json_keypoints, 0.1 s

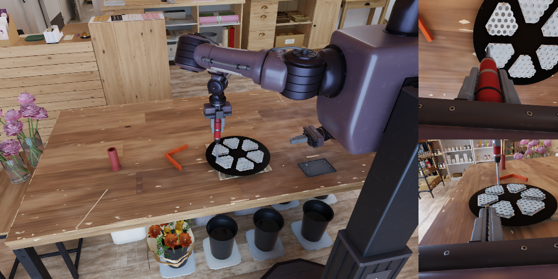R 452 -13 882, 0 99 -13, 100 0 0, 2. L 496 330 965, 0 0 -100, 0 -100 0, 29. Base. Camera -520 563 1644, 80 -16 -58, -20 -98 -1
{"right": {"points": [451.7, -132.5, 897.7, 441.1, -13.4, 882.4, 462.7, -13.5, 882.4]}, "left": {"points": [496.1, 330.3, 1084.8, 496.3, 305.7, 964.8, 496.2, 355.1, 964.8]}, "base": [0.0, 0.0, 0.000]}

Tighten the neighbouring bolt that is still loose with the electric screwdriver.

{"right": {"points": [451.4, -132.4, 897.8, 441.6, -13.4, 882.6, 461.6, -13.4, 882.6]}, "left": {"points": [496.0, 330.1, 1083.0, 496.1, 320.1, 963.0, 496.1, 340.4, 963.0]}}
